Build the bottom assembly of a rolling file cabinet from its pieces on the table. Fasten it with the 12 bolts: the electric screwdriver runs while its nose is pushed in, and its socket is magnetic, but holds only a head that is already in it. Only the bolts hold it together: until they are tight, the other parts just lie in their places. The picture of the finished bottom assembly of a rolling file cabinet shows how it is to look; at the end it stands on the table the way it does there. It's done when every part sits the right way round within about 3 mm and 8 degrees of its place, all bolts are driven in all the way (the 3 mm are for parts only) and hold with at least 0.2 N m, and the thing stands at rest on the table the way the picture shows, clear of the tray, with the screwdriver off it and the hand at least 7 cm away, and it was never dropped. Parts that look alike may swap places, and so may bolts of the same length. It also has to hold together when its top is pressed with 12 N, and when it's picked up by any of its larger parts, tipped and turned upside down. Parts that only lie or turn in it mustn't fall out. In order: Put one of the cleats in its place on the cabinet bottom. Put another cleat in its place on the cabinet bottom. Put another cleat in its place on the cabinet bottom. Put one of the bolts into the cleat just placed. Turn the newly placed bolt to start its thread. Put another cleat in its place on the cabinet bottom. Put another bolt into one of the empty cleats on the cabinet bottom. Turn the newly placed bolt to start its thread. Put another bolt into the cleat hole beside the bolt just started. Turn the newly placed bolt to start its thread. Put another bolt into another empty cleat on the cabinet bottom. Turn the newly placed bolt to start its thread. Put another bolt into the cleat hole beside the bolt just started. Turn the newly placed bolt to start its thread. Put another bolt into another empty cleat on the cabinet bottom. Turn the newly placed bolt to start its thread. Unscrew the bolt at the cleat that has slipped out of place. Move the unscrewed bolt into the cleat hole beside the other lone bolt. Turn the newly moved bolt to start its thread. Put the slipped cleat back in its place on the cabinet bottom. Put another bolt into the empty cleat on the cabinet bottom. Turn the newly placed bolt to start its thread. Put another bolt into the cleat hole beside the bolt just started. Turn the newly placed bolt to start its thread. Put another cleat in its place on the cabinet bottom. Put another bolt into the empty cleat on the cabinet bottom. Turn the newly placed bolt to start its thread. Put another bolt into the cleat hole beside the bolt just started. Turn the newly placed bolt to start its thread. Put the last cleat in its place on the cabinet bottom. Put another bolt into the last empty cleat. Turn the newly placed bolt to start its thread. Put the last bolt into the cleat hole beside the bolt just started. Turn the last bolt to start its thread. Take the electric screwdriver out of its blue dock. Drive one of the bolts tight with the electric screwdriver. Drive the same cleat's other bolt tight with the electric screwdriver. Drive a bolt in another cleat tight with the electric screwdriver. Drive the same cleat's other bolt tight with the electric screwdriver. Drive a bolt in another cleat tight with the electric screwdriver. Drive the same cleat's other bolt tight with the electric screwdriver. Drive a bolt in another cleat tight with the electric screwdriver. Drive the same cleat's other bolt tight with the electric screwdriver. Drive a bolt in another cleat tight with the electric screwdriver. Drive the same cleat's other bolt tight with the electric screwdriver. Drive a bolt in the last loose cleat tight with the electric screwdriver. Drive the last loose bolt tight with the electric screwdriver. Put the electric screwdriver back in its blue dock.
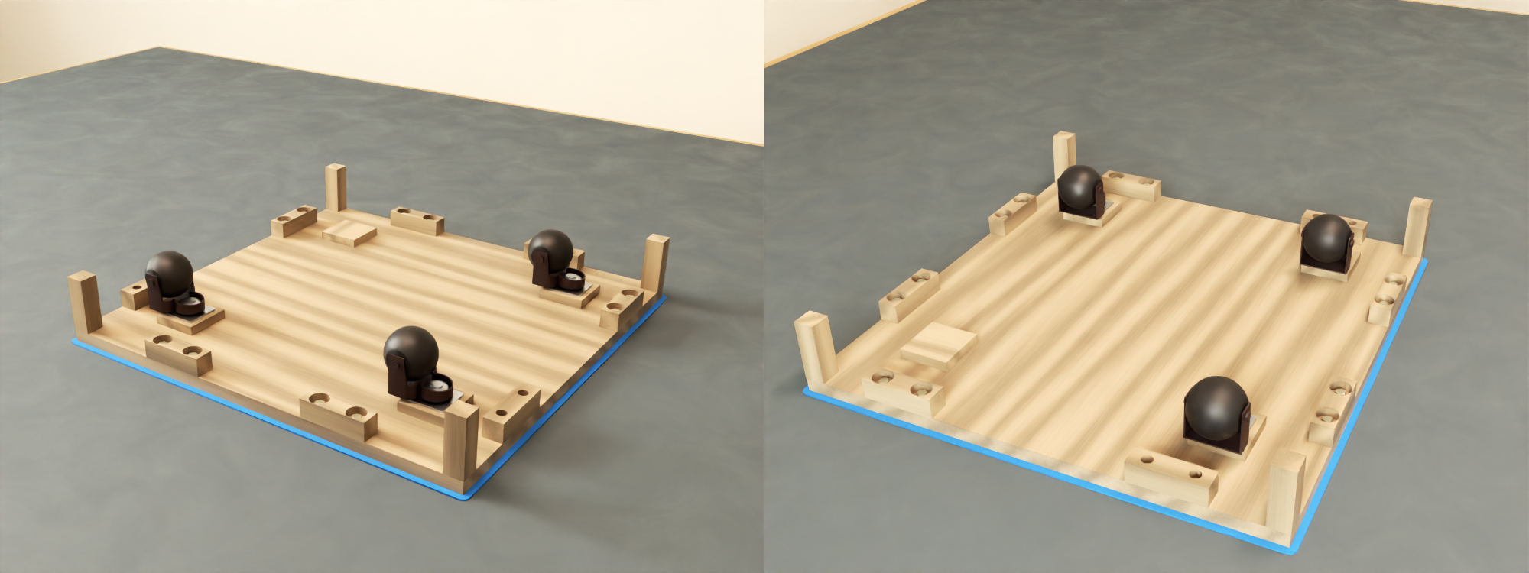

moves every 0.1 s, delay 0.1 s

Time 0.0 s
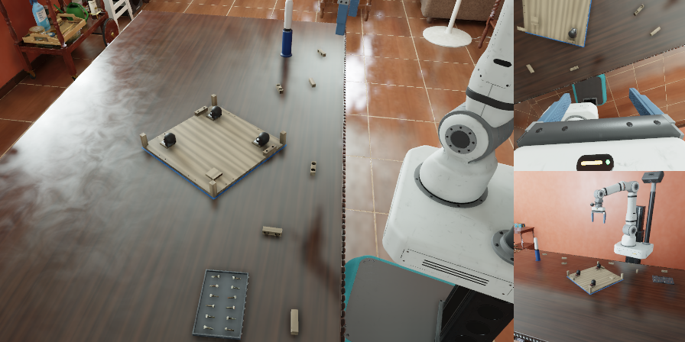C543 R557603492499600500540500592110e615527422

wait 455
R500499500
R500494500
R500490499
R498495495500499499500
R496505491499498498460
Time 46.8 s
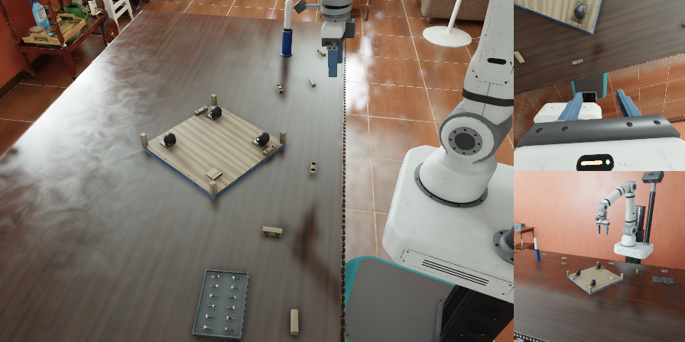C543 R551629479513599496531500595060e606527429

R493549480498496495500
R493549479498496495500
R493549480499496495500
R493548482499496495500
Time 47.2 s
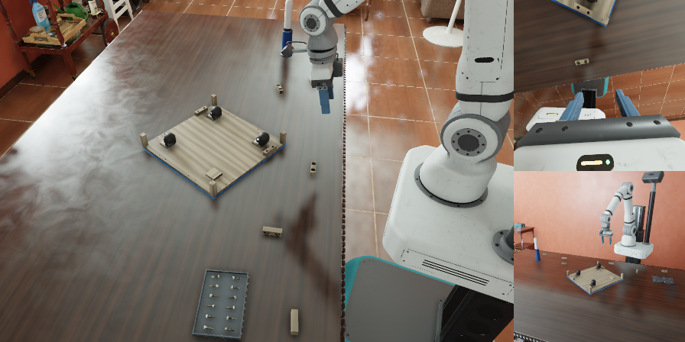C543 R548653469523597494525500597060e588532437

R493545483498496495500
R493541484498497496500
R494537486499497497500
R496533488500498497500
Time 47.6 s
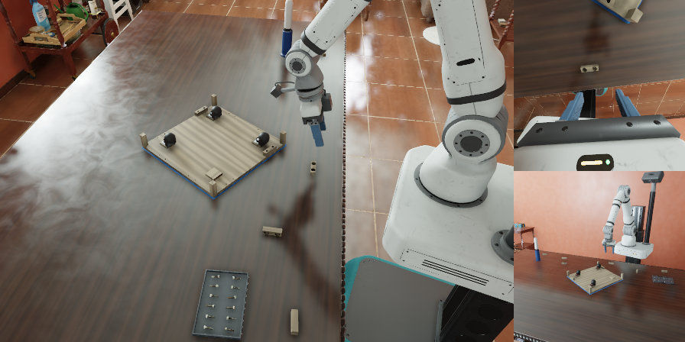C543 R545672462530595493520501598060e572540443

R497528491500498498500
R497522494499499499500
R499515496
R500510498500500500500
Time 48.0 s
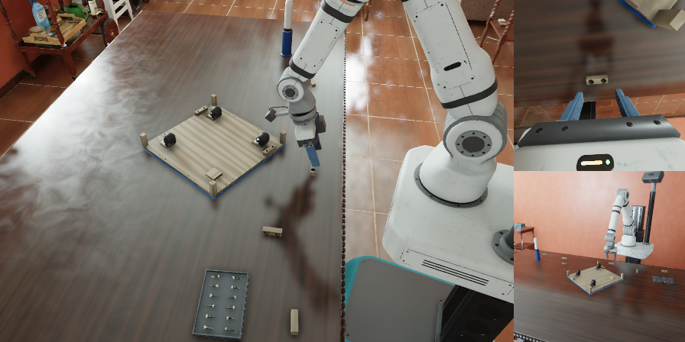C543 R544684459533594493517501598060e562546445

R500505499
R500502500
hold
hold
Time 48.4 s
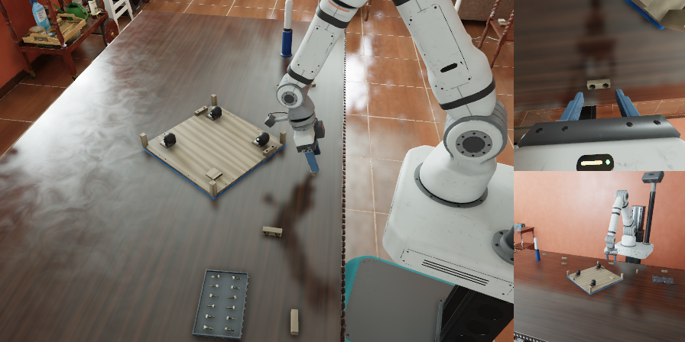C543 R544686458533594494517501599060e561547445

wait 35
R500502500
R500506500
R499511500500499500500
R498513500
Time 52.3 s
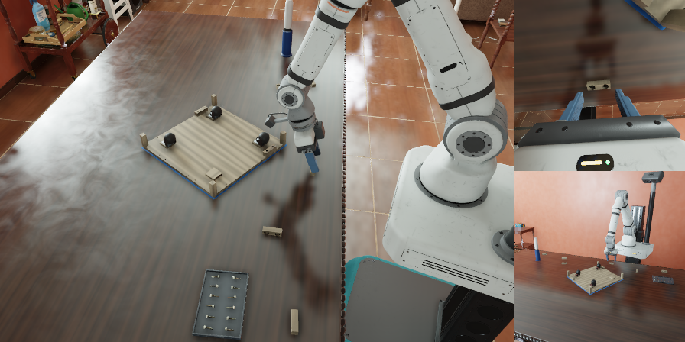C543 R544687458533594494517501599060e560547445

R499512500
R500509500
R500505500
hold
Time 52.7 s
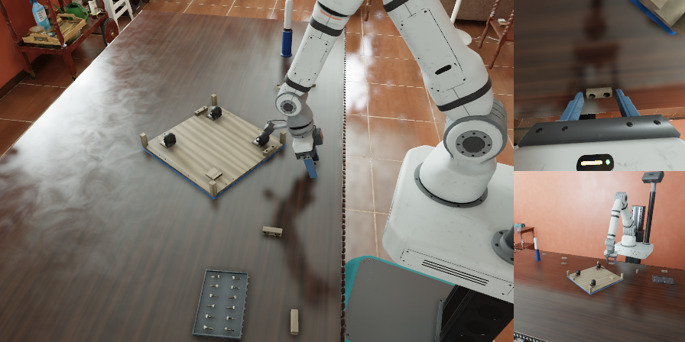C543 R543692458533594494516501599060e557551447

hold
R500499500500500500493
hold
hold
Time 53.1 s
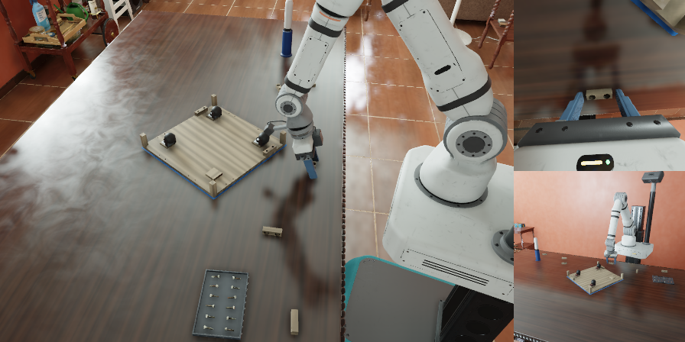C543 R543692458533594494516501599053e556551447

R501500500500500500493
hold
R500500500500500500493
hold
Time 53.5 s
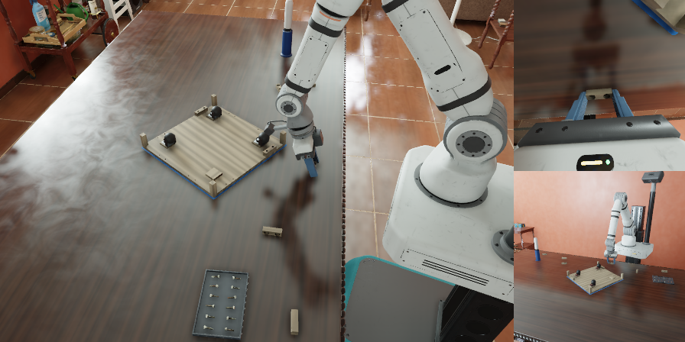C543 R543692458533594494516501599046e556551447

hold
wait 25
R500497500
R500492500
R501485501
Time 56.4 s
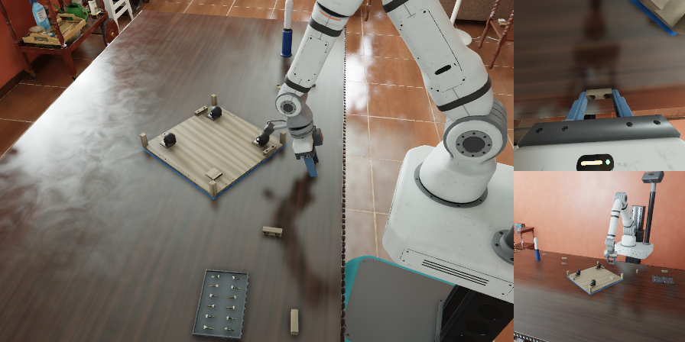C543 R543691458533594494516501599046e557550446

R500477501
R494474506500497500500
R483475517500492500500
R473480528500488499500
